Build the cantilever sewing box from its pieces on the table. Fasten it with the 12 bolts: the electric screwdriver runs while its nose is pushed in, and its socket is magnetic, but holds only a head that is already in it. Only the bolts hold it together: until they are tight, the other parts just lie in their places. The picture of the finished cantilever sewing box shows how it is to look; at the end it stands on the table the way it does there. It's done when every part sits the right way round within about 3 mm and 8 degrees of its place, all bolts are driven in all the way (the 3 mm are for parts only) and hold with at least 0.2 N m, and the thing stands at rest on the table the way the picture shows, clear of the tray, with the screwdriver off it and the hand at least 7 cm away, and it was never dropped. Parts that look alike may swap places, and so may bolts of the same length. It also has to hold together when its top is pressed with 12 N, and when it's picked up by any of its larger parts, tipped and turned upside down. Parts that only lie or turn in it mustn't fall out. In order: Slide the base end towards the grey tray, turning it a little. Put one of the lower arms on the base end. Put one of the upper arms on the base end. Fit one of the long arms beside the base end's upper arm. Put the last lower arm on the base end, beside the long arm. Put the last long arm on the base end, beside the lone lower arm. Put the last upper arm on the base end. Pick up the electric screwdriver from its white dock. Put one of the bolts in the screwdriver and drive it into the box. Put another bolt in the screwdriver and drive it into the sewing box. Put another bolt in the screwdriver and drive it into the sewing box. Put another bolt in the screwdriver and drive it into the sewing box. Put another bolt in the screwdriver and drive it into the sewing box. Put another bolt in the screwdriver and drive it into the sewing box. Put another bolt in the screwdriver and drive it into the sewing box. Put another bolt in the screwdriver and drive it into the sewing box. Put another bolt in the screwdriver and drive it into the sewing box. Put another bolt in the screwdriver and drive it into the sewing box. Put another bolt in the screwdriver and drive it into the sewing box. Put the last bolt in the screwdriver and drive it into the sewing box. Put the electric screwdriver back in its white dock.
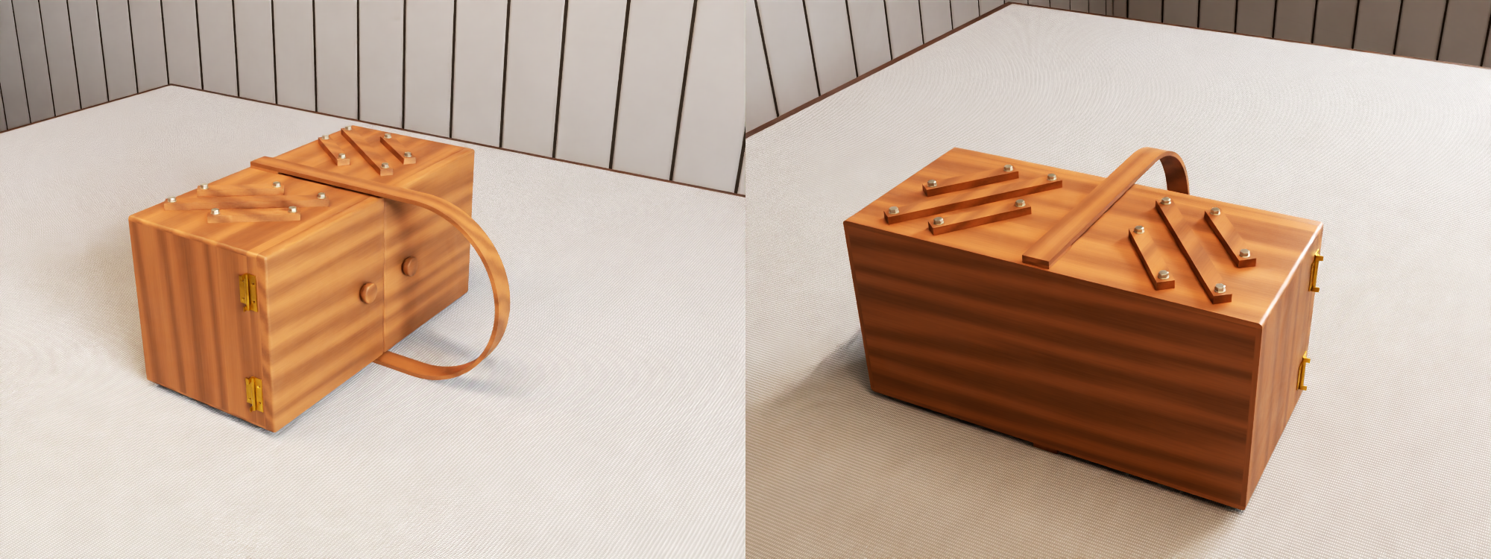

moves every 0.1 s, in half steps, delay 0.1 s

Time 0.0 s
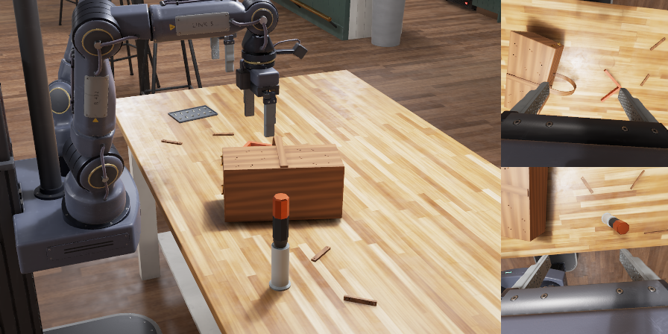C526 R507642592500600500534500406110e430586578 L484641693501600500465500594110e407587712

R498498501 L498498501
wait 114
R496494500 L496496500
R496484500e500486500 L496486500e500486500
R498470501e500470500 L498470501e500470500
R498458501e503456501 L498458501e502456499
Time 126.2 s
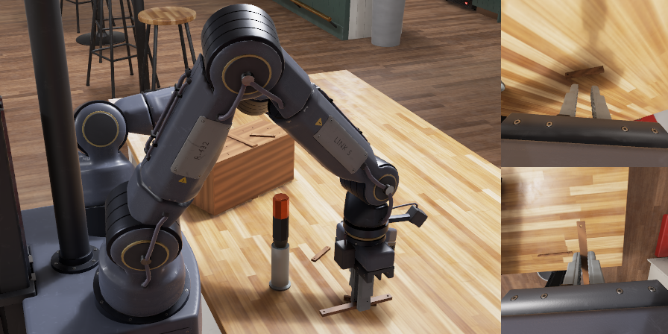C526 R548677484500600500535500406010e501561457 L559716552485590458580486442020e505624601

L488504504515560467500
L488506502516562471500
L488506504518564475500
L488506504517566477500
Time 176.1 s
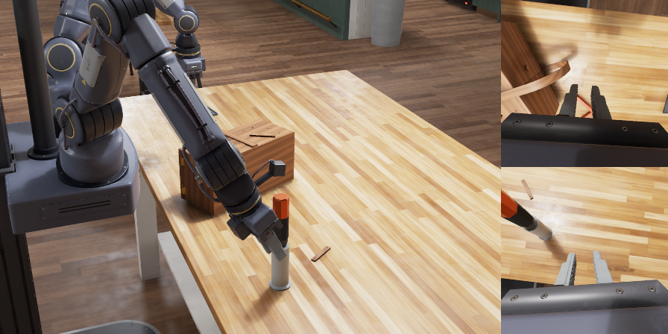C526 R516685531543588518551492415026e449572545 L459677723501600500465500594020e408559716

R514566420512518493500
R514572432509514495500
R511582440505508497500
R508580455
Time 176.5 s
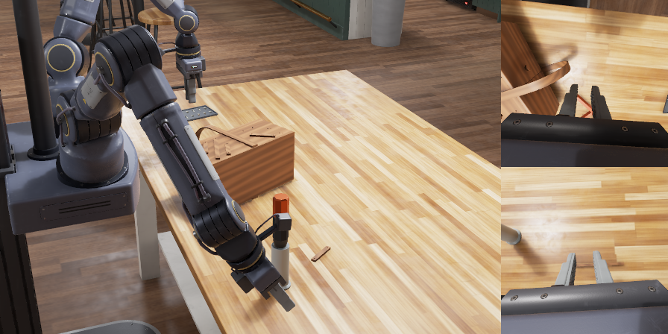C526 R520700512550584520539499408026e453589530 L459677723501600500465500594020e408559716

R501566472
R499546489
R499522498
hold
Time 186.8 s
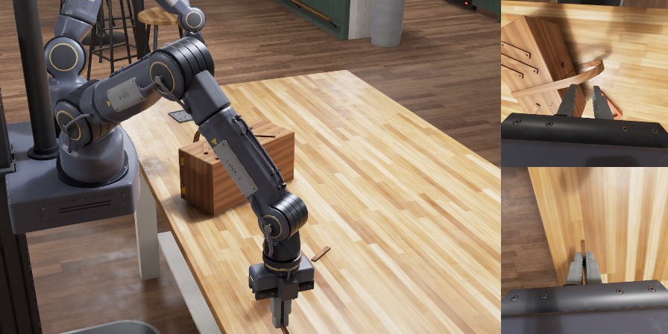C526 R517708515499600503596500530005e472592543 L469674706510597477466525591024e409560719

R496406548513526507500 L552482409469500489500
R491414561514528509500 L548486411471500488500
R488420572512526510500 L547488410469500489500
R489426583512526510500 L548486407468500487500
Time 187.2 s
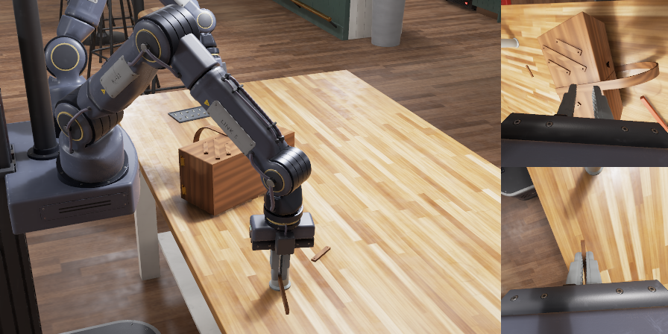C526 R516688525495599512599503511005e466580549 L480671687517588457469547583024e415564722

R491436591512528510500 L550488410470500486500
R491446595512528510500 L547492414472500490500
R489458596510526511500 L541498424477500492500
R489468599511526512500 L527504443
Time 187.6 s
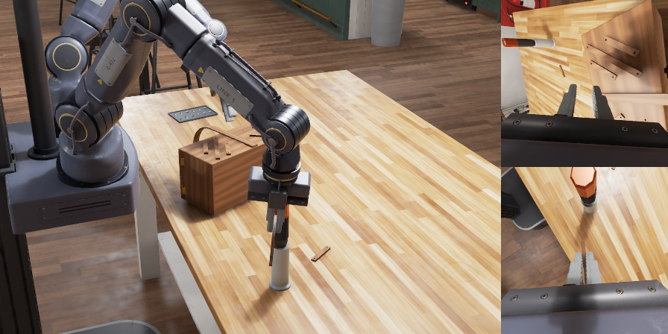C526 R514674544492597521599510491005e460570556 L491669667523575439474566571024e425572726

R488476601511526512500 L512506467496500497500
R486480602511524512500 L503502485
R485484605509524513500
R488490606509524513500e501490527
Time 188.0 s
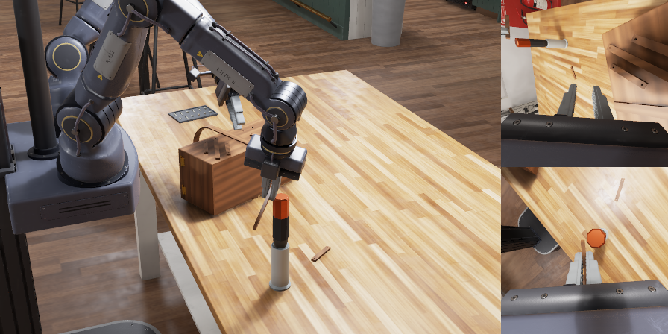C526 R511668566488594531594521473005e457566561 L496670658525571434476570567024e431576725

R488496606509524513500
R490500605509524513500
R491502602509524513500
R489504603508524516500
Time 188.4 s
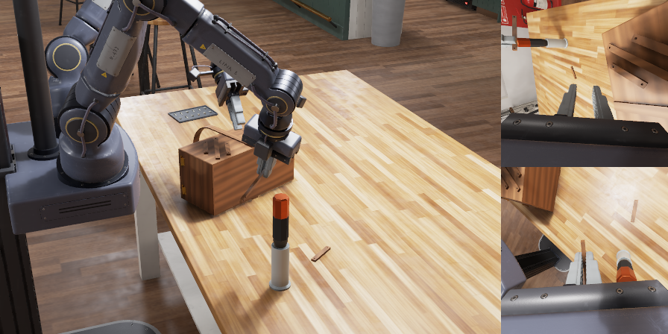C526 R509667589485591539585532457005e457564566 L496670658525571434476570567024e431576725

R490506605508524516500
R490510605508522516500
R490512605509522518500
R489514603509524518500
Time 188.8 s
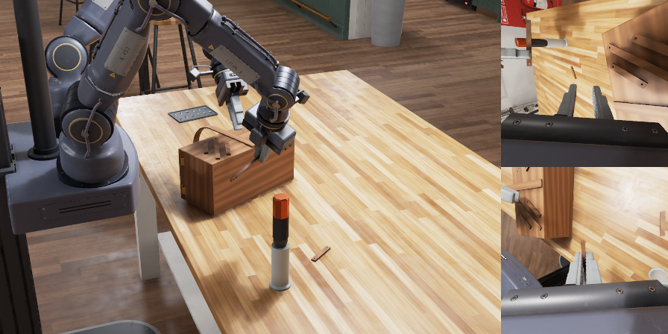C526 R508669613482586548571545446005e462565571 L496670658525571435476570567024e431576725

R490518600508524519500
R489522603508524520500
R489522603509526522500
R489520594508526523500
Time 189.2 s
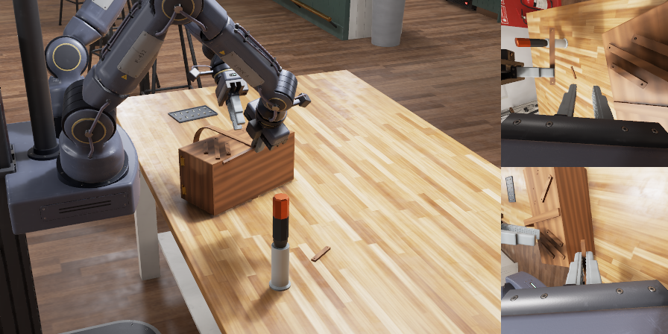C526 R506674636479580556552558437005e471570577 L496670658525571435476570567024e431576725

R490518580508524523500
R494512553508520520500
R495506530507516517500 L497500499
R497500511
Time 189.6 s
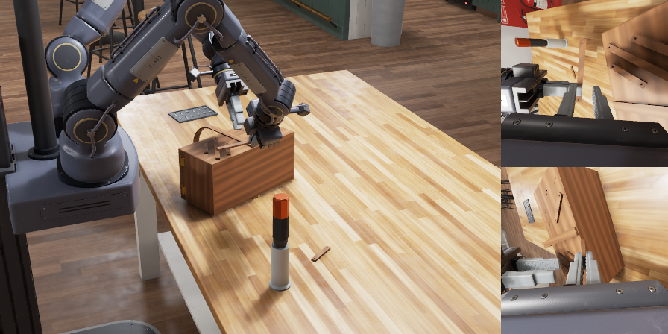C526 R504678653476572565529569434005e478575583 L496670658525571434476570567024e430576725

hold
hold
hold
hold
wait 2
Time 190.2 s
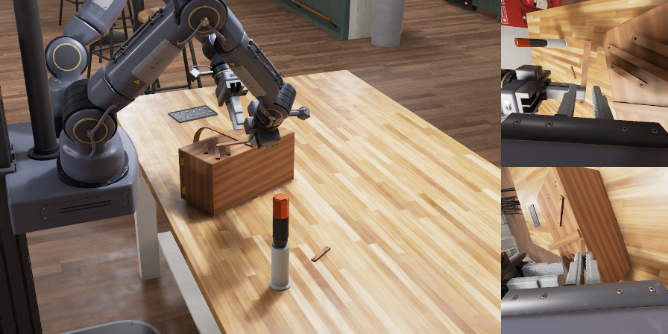C526 R504678654476571566525571434005e479576583 L496670658525571434476570567024e431576725

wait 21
L502506490
L506516481
L508524476
L508526476
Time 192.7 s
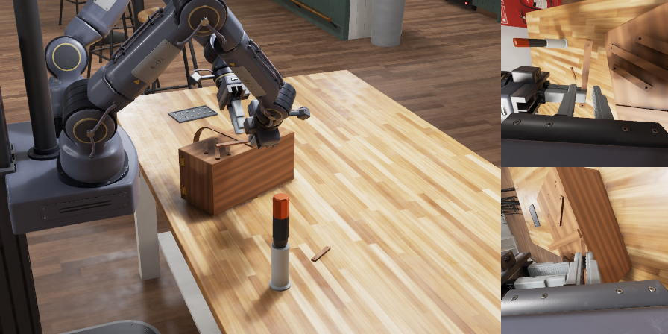C526 R504678654476571566525571434005e479576583 L497673655525571434476570567024e433577725

L505520479
L501514486
L501508493
L499502498
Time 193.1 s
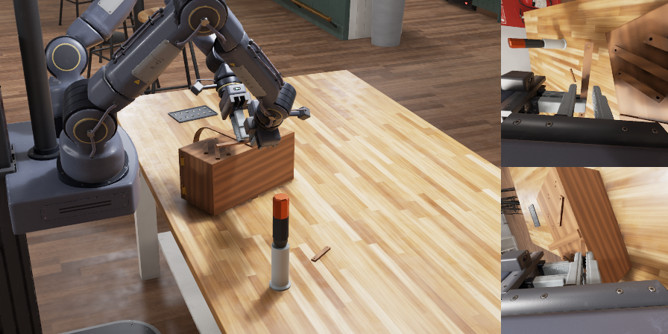C526 R504678654476571566525571434005e479576583 L498677652525571434476570567024e438581723

hold
L497498499499500498476
hold
hold
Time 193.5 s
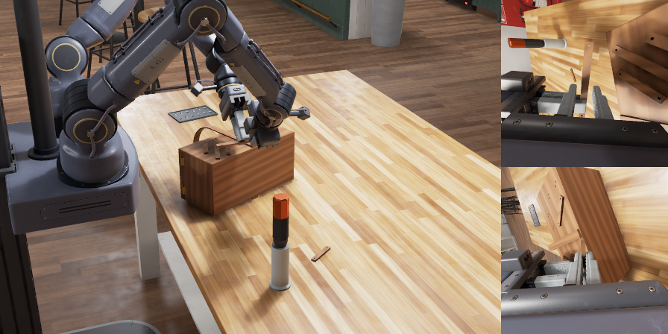C526 R504678654476571566525571434005e479576583 L498677651526571434476571567024e438581724

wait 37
R498500501500500500515
hold
hold
hold
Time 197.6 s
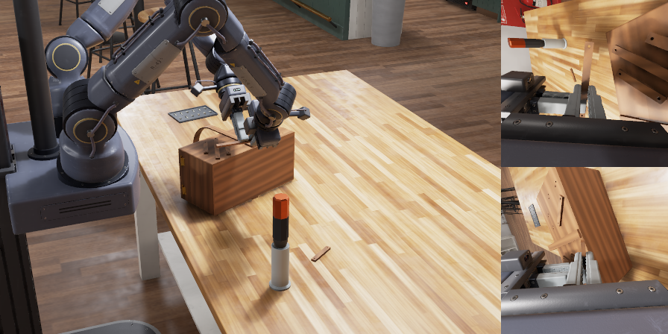C526 R504678655476571566525571434005e479576583 L498677651526571434476571567010e438581724

hold
hold
hold
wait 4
R501492493
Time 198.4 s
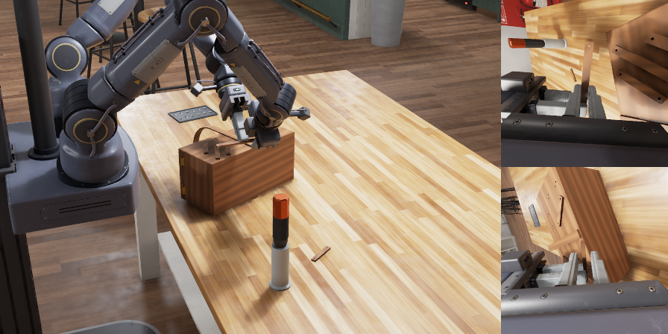C526 R504678655476571566524571434020e479576583 L498677651526571434476571567010e438581724

R502482483
R502480470505500502500
R499486455514500504500
R494504449523500508500 L497494499492500497500
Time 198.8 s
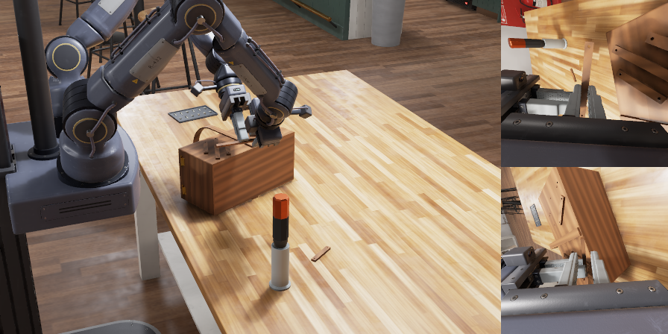C526 R504675651475570567524572435020e478575581 L498677651526571434476571567010e438581724

R487522455528500510500 L499486498478500493500
R485526467525500509500 L499474498459500486500e488578597
R489518479519500506500 L497458499441500479500
R493508490511500503500 L497456504444500480500
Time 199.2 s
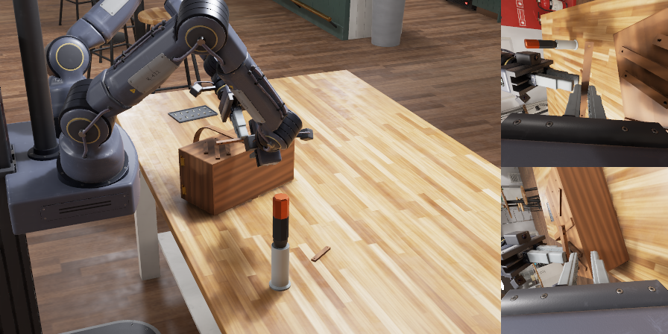C526 R503679641471554579519584449020e481583570 L498675651529558424480582554010e437590736

L498466505458500484500
L498480501475500491500
L500490500
L500496500499500498500
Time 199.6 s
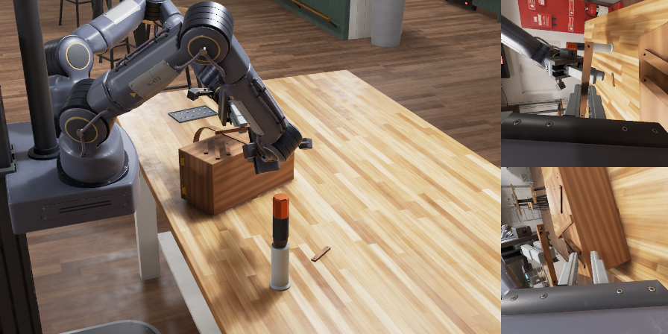C526 R502680640471550581517587453020e483586568 L498668651534527410491596526010e432612753

hold
hold
L497500499
hold
hold
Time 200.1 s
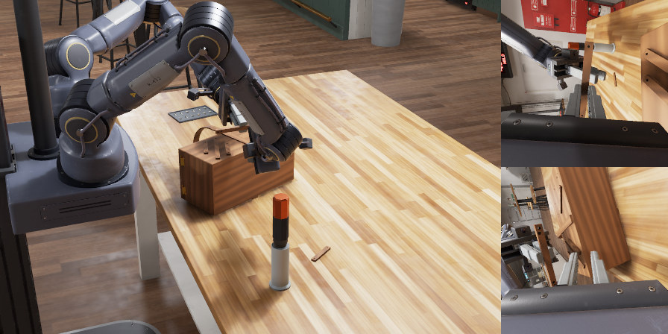C526 R502680640471550581517587453020e483586568 L498668651534527410491596525010e432613753

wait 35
R499500498497502499506 L498498501500498504500
R504506495487506498500 L499500503502494517500
R513514486473514496500 L499502507503490532500
R528524472459526495500 L500504513506484551500
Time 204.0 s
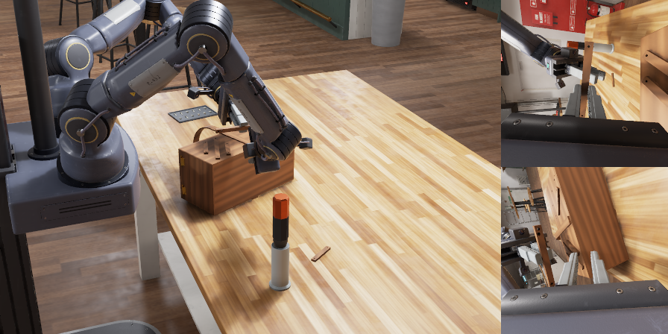C526 R503681639473554580517584449023e482584569 L498668651534529411485596526010e432610752

R544534459449534493500 L501504520510478562500
R555544446445538490500 L504504525511472564500
R560548439443542487500 L507504530511468564500
R564550432443546482500 L505504531511464564500
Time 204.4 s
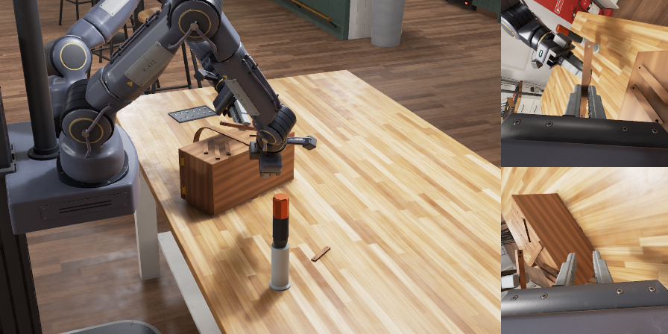C526 R512689631493580560505560420026e478576577 L499669656532548418443578524010e433590739

R564548432447546481500 L506504533512460561500
R564548432448548478500 L505504536513456559500
R565546434450548474500 L506504537514454556500
R563546435451548472500 L505504536515452553500
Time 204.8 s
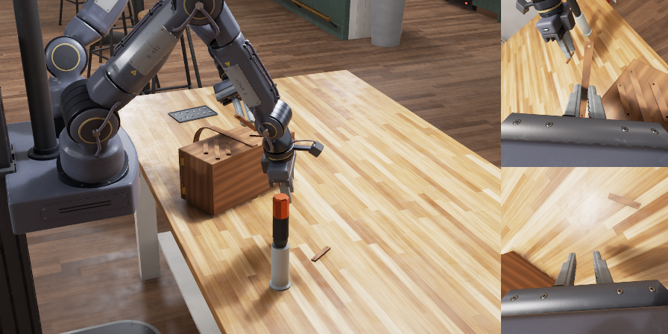C526 R527700616520596521479525406026e478575596 L501670663527568432409542506010e433575721

R560546437454546468500 L505504536515448551500
R553544443460540467500 L504506538519446549500
R543538453470532473500 L506506537520444546500
R528534467483518484500 L507506535520440542500
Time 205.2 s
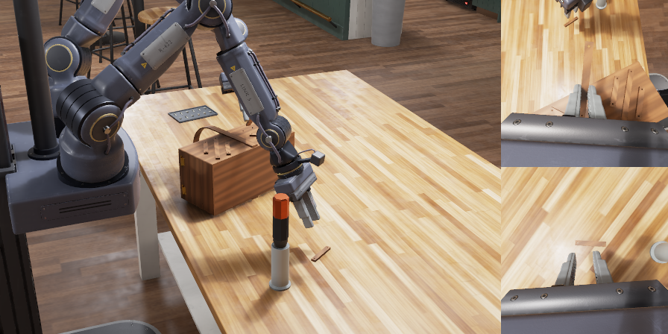C526 R540710603541589480450503413026e479590631 L502671672520584450404505471010e433568704

R513528482 L505508536521438536500
R503514489 L504508534522440534500
L506508533523438531500
L504510534526436527500
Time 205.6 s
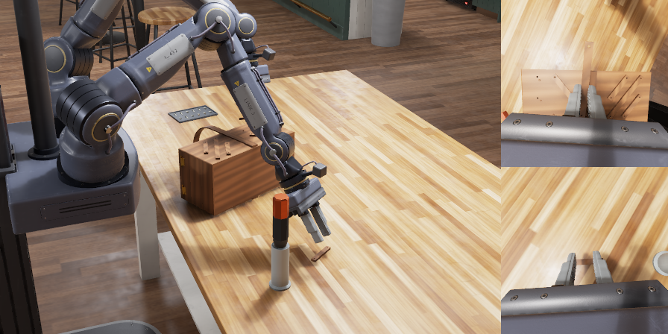C526 R545715598545584470443501418026e481601639 L504672680512595471428488431010e436568689

R496500502 L504514534527434522500
L504518534527436517500
L504520529523446513500
L503524519514468509500
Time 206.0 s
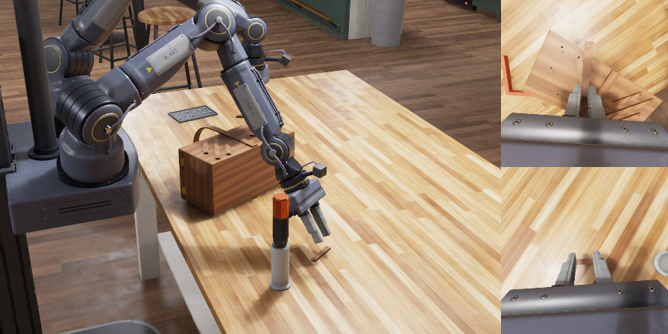C526 R545715598545584470444501417026e481601639 L505675687503600494472495404010e441574673

L501524511506486503500
L499514507
hold
hold
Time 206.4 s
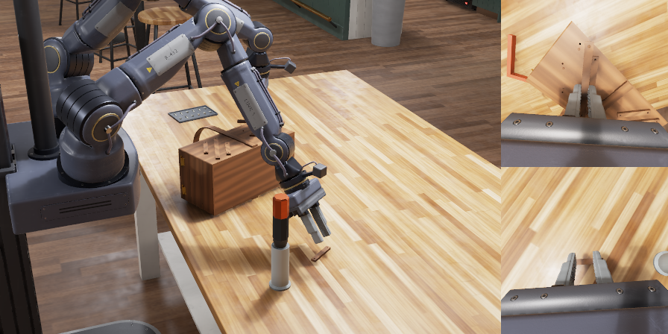C526 R545716598545584470444500417026e481601639 L506680690500600501487501401010e444579669

hold
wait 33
R498498501498498501500 L496500502
R498498501495488507500 L498508510
R498498501493476517500 L499516519
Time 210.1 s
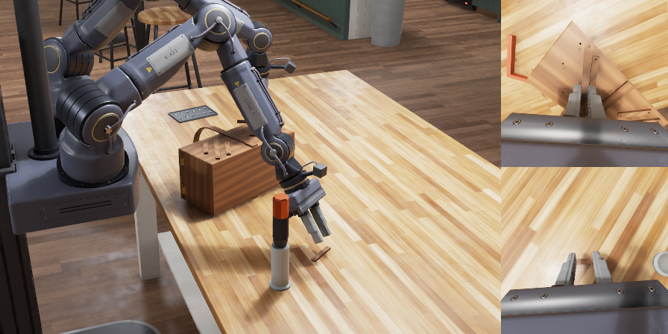C526 R545716598545584470445499416026e480602640 L506680690500600500487500401010e444579669

R498496501492460527500 L499520516498500501500
R497494499491446534500 L498518505
R497496499490436537500e524476438 L498512501
R497498499492434536500 L497508499
